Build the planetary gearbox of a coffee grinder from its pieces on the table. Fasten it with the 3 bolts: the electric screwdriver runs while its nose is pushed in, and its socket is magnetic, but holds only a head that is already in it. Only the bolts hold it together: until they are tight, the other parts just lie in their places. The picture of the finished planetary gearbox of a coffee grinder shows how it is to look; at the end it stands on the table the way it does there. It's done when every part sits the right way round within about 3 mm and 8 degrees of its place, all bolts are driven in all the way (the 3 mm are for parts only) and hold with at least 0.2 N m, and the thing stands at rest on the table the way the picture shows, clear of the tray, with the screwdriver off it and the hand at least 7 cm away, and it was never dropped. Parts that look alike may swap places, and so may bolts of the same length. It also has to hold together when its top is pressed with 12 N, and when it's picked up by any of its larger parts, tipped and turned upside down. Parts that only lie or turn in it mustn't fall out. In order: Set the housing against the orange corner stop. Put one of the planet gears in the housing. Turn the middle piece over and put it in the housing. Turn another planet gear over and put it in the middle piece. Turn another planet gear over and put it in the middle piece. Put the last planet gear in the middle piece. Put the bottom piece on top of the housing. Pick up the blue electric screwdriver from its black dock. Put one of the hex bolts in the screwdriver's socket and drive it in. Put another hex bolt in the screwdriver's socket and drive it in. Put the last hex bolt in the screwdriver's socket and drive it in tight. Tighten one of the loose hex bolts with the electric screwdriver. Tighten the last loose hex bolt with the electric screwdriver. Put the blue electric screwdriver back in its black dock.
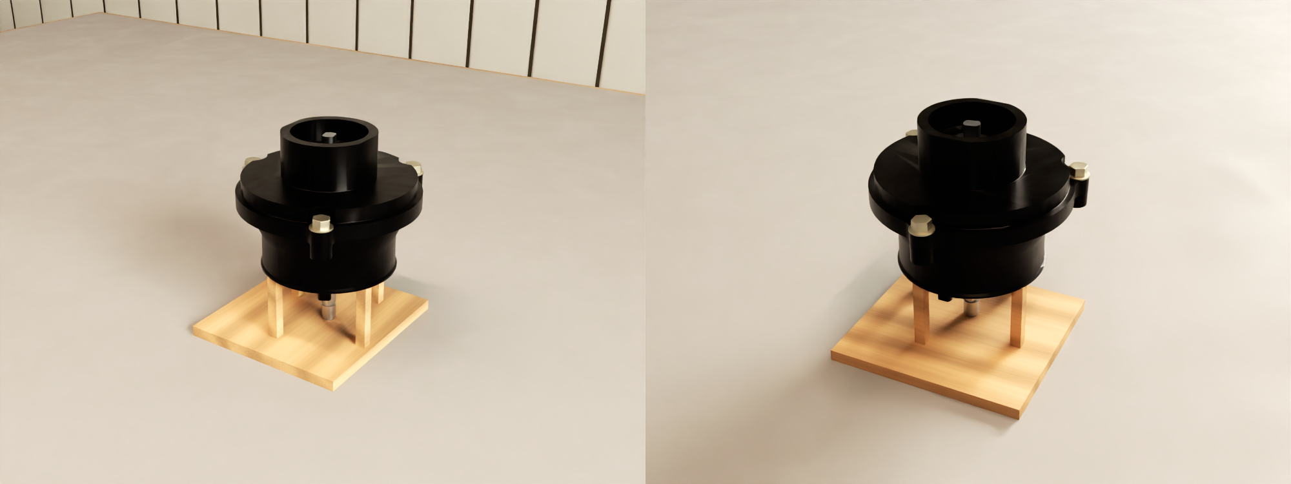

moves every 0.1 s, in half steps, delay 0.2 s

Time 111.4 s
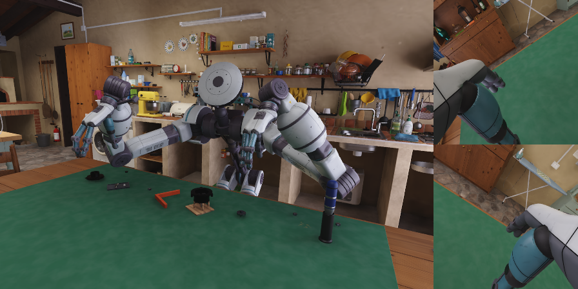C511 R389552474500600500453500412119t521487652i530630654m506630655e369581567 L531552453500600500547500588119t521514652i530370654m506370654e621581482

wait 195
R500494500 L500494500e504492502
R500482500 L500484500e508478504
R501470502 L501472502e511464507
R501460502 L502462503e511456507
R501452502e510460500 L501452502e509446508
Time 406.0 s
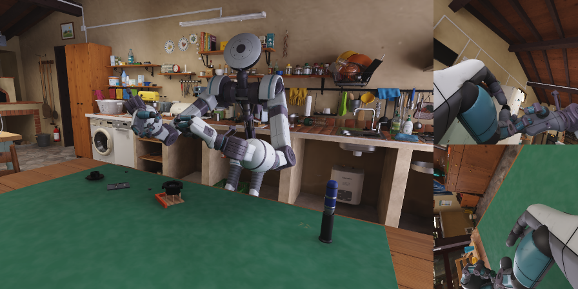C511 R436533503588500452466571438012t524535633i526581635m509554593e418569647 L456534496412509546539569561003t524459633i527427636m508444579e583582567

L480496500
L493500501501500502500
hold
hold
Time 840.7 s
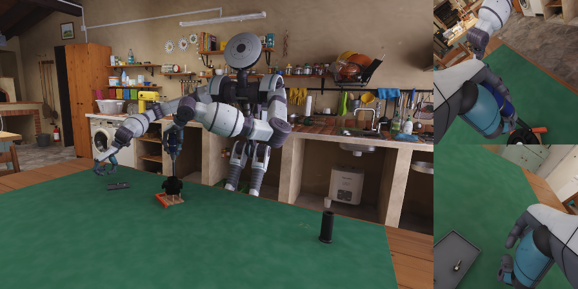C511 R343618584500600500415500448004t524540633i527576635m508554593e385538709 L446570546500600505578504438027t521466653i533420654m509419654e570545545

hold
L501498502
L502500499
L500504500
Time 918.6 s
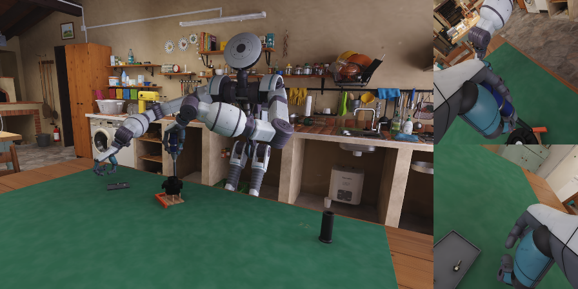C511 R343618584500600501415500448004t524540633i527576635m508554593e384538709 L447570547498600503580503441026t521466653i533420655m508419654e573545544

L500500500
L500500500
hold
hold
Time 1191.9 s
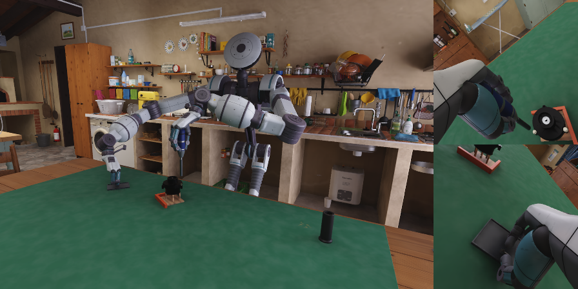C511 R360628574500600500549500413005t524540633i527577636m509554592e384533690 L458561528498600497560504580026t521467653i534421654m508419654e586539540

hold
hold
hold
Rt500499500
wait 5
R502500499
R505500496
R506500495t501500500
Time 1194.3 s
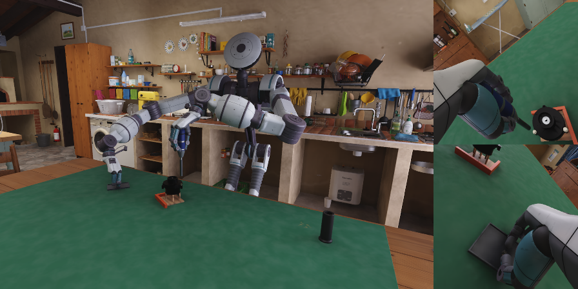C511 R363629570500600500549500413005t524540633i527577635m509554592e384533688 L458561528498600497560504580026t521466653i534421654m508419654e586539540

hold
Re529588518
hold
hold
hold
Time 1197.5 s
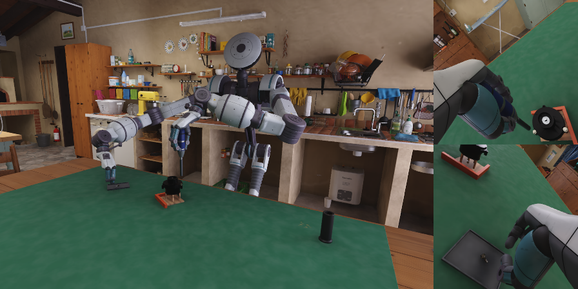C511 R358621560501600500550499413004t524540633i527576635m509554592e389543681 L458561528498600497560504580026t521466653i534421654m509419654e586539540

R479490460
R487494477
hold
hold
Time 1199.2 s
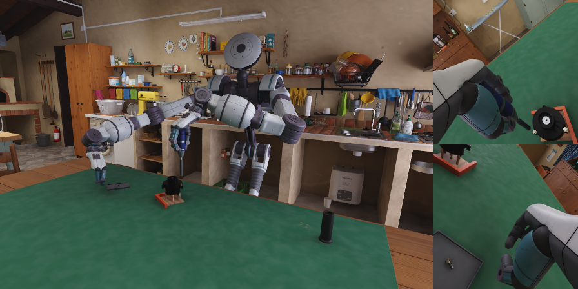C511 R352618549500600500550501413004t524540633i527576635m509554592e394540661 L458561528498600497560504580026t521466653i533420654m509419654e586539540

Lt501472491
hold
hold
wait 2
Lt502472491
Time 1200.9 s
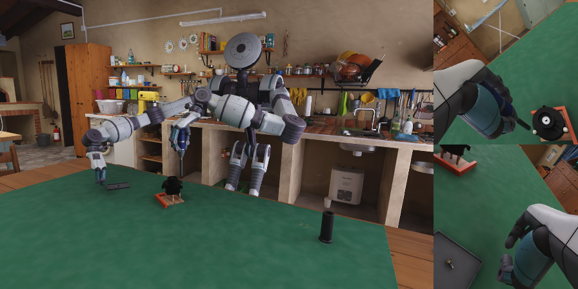C511 R352618549500600500550501413004t524540633i527576635m509554592e394540661 L458561528498600497560504580026t521466653i533421654m509419654e586539540

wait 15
R501500502500502500500
R503500508500506497500t500502499i500497499
R507502515502512493500t501506497i501494497m500500497
R510502523503518488500t501509496i502491496m500499496
R513506530503522485500t501508497
R514508537504526482500t499497502i499504502m499500503
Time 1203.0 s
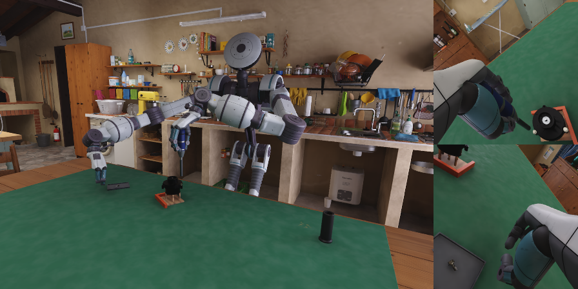C511 R353618551502600501546500411001t524542632i527573634m509554592e393541664 L458561528498600497560504580026t521466653i533421654m509419654e586539540

R517508538504528479500e484504561 Li499511496
R517508542504530479500
R517508545504532479500m500501501
R517508545504532479500
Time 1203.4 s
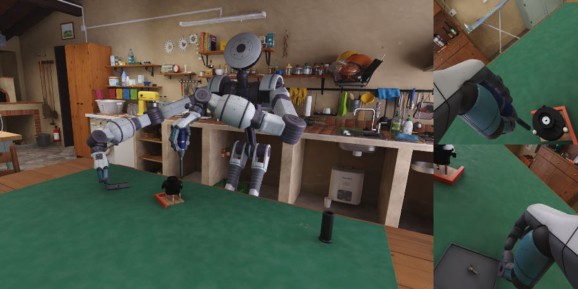C511 R356620558515599503529498404000t524545632i527572634m508554592e390543676 L458561528498600497560504580026t521466653i533421654m509419654e586539540

R515510539504528479500
R512516531504522482500
R510522523503516488500
R505524514
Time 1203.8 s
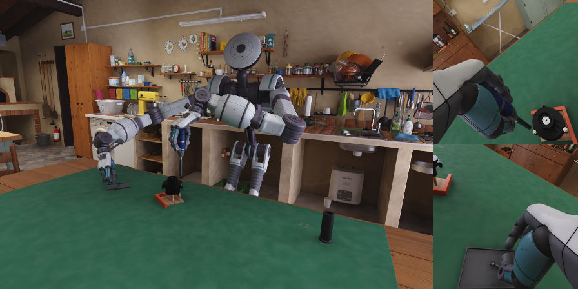C511 R361621567530596501506499400002t524542633i527574635m508555593e387543690 L458561528498600497560504580026t521466653i534421654m509418654e586539540

R504522505500504497500
R501516502
R501510502
hold
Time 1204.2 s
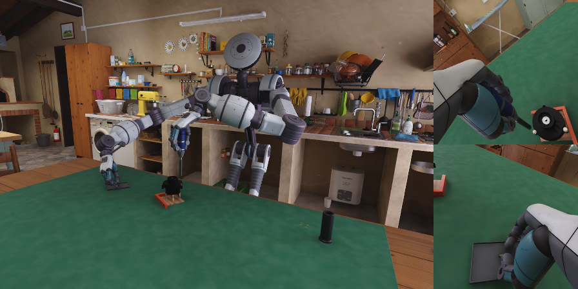C511 R362626570535594500498500400002t524542633i527574635m508555593e388545693 L458561528498600497560504580026t521466653i534421654m509418654e586539540

R500500500
R500500500 Lt503472491
hold
hold
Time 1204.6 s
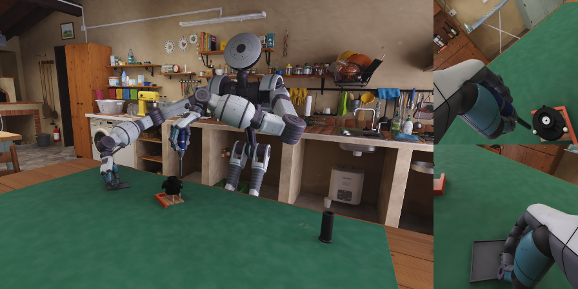C511 R362627570535593500498501400002t524542633i527574635m508555593e388546693 L458561528498600497560504580026t521466653i534421654m509418654e586539540

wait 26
R500500500
R500502500
hold
R500504500 Lt503472491
hold
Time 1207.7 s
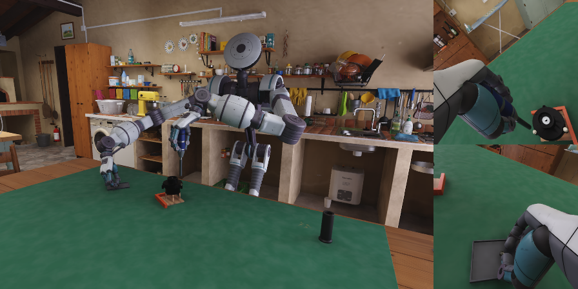C511 R362628570535594500498500400002t524542633i527574635m508555593e388546693 L458561528498600497560504580026t521466653i534421654m509419654e586539540

R500504500
hold
R500502500
R500502500
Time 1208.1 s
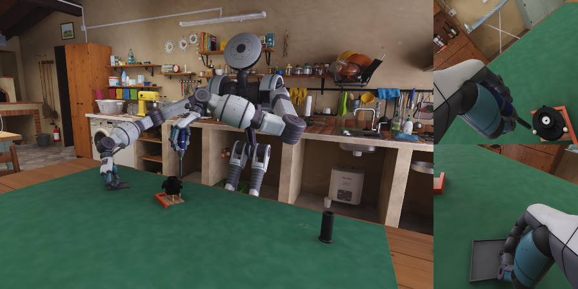C511 R362628570535594500498501400002t524542633i527574635m508555593e388546693 L458561528498600497560504580026t522466653i534421654m509419654e586539540

R500504500
hold
R501502502
R501502502
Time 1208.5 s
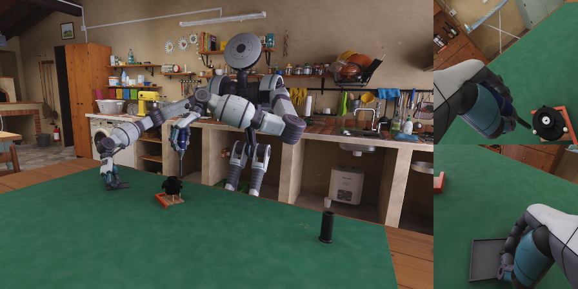C511 R362629570535594500498501400002t524542633i527574635m508555593e388547692 L458561528498600497560504580026t522466653i534421654m509419654e586539540

R500504500
R500504500
R500500500
Rt500499501
hold
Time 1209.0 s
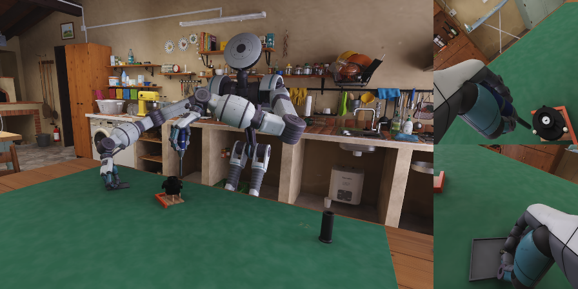C511 R362629570535594500498500400002t524542632i527574635m508555593e389547692 L458561528498600497560504580026t522466653i534421654m509419654e586539540

Lt502472491
Rt500500501
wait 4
Rt499499501
hold
Rt499500500
Rt500502499i500498499m500500499
Rt501504498i501496498m500499496 Li497511497
Rt501505498i501495498
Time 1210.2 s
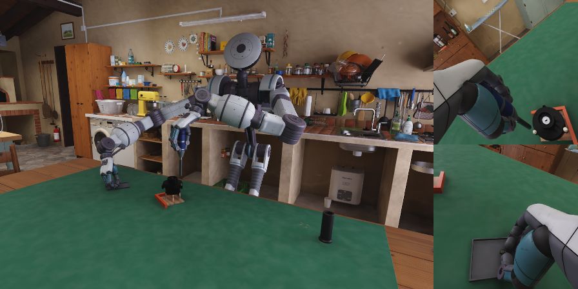C511 R362629570535594500498501400001t524543633i527574635m508555593e388547692 L458561528498600497560504580026t522466653i534421654m509419654e586539540

Rm500500496
Rt500503499i500498500m500500496
Rt500502500m500500496
R500500500t500502500i500499500m500500496
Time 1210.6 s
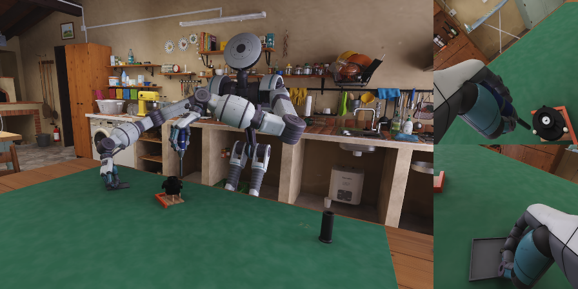C511 R362630570535594500498501400000t525547631i528569633m508554588e389547692 L458561528498600497560504580027t522466653i533420654m509419654e586539540

R500502500i500498500m500500496
Rt500503499i500497499m500500496
R500502500i500498500m500500496
Ri500497499
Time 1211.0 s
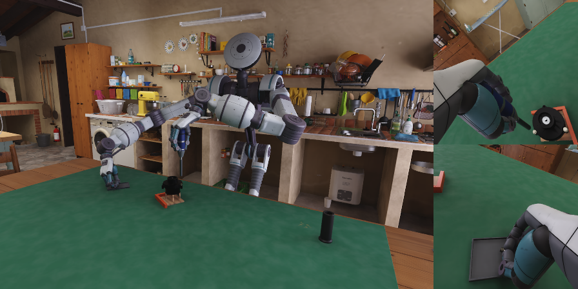C511 R362630570535594500498500400000t525549631i528569633m508554583e389547692 L458561528498600497560504580027t522466653i533420654m509419654e586539540

Rm500501498
Rt500503499m500502498 Lt501472491
hold
hold
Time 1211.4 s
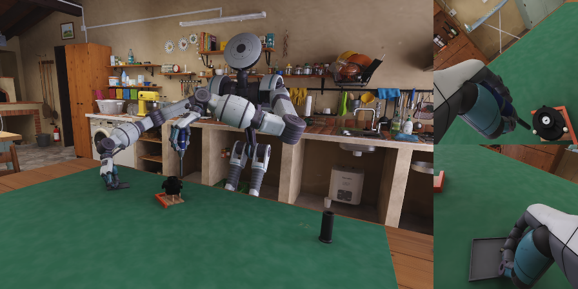C511 R362630570535594500498501400000t525549631i528568634m508555580e389547692 L458561528498600497560504580027t522466653i533420654m509419654e586539540

hold
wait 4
Re547590502
hold
Li499511497
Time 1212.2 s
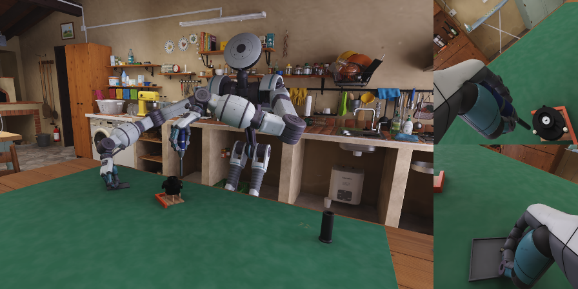C511 R362630570535594500498501400000t525549631i528568634m508556578e389547692 L458561528498600497560504580027t521466653i533420654m509419654e586539540

Rt500503499
Ri501496499
Li498511497
hold
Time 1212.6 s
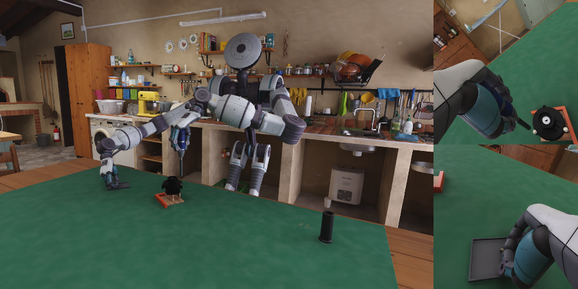C511 R362630570535594499497500400000t525549632i528568634m508556578e394558692 L458561528498600497560504580026t521466653i534420654m509418654e586539540

hold
hold
hold
hold
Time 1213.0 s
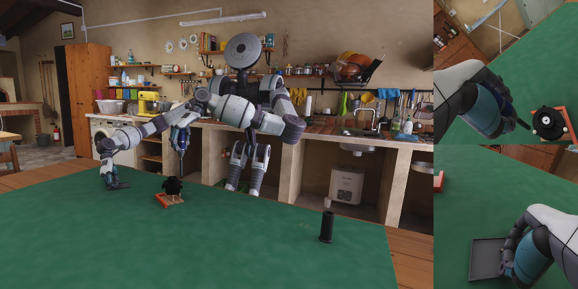C511 R362630570535594500498501400000t525549632i528568634m508556578e394558692 L458561528498600497560504580026t521466653i534421654m509418654e586539540

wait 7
Lt502472491
hold
hold
hold
hold
Ri500496498
hold
hold
Rt501503499
hold
hold
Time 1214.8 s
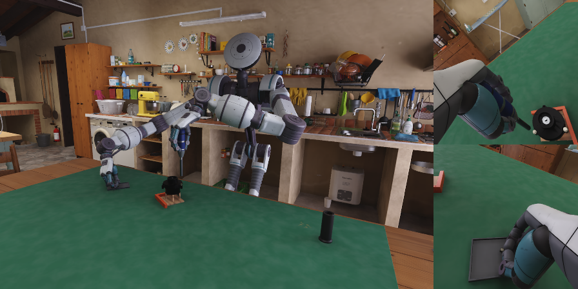C511 R362630570535594500498501400000t525549632i528568634m508556578e394558692 L458561528498600497560504580026t521466653i534421654m509418654e586539540

R501502502 L497496502500502500500
R501498502 L491490505500506500500
R501490502 L483482508500512500500
R500480500t501504499 L474474512500520500500
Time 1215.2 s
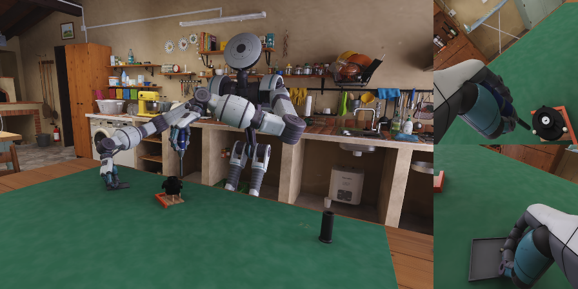C511 R362630570535594500498501400000t525549632i528568634m508556578e394558692 L458561528498600497561504579026t521466653i534421654m509418654e586539540

R504474499498502497500t500504499 L466468519500528500500
R509472498495506494500 L459464522500532500500
R518472497490510490500 L456462524500534500500
R525470490486516485500 L454458523501536502500
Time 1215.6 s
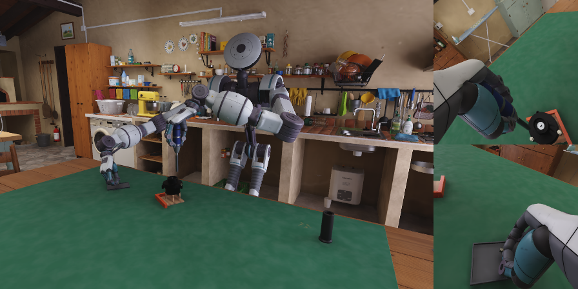C511 R363626570536593499497500400000t525549632i528568635m508556578e394557693 L453557530498600497571504570026t521466653i534421654m509418654e583537540

R534474491482520481500 L452456522501538502500e468472495
R537474489480522478500 L451458525501538502500
R538476491479524476500 L450458526500538500500
R540476489479524476500e514520547 L451460525500536500500
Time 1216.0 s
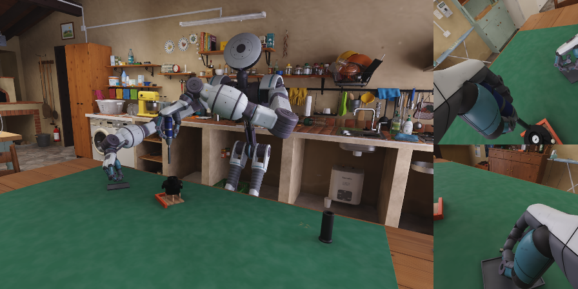C511 R369619567545588484484490402000t525549633i527568635m508556578e394559701 L441547536497600498589503546026t521466653i534420654m509418654e576532539

R541478491479524476500 L456460522501534502500
R541478488478524474500 L458460520501534502500
R543480487478524474500 L459464522501534502500
R543478487479524476500 L460468521501532502500t503472491
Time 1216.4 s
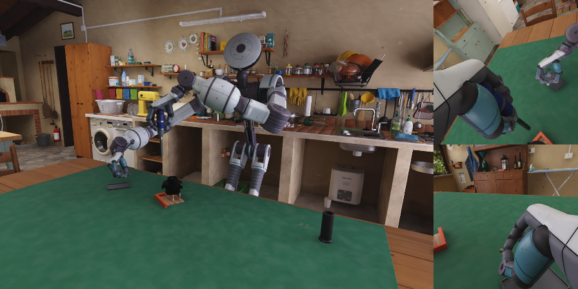C511 R378614564554575463465480409000t525549633i527568635m508556578e397563711 L431539541497600499598503521026t521466653i534421654m509418654e566527539

R543478487479524476500 L465480520500528500500
R543478487479526476500 L474494515500520500500
R543480487479526476500 L488506507501510502500
R546478487479524476500 L497512500501504502500t502472491
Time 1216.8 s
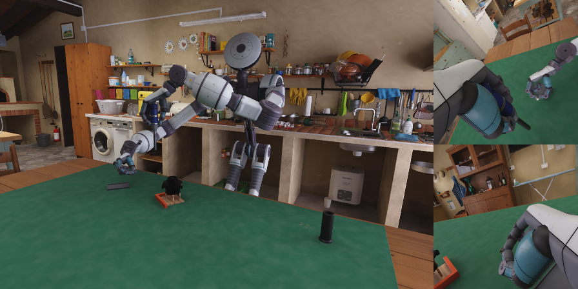C511 R387608560558558442445475420000t525549633i527568635m508556578e403570718 L423534546497600500600503498026t522466653i534420654m509419654e557523541

R547478486479524476500 L502508499
R545478486479524476500
R547480486479524476500
R547478486478524479500
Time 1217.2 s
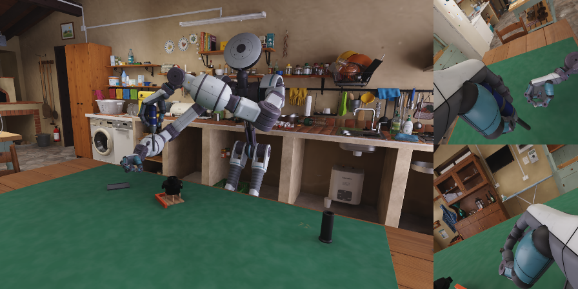C511 R395603556555541427430475434000t525549633i527568635m508556578e410577723 L422536546496600501600504495026t522466653i534420654m509419654e555525542

R548478483478524479500
R548478483479524476500i501495497e561556491
R549478482479524476500
R549478482479524476500
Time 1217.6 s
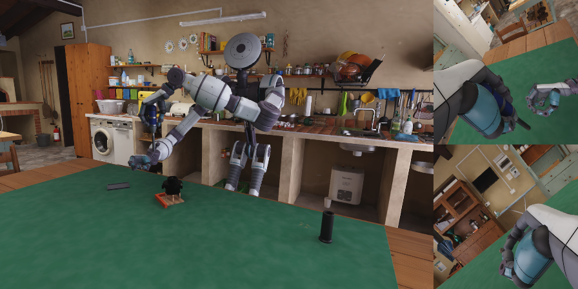C511 R405597552544517412414479453000t525549633i528568635m508556578e418586724 L422537546496600501600504495026t522466653i534420654m509419654e555525542

R551478484479524476500e598572472
R551478484479526476500
R549478482480524478500
R542478483481522479500
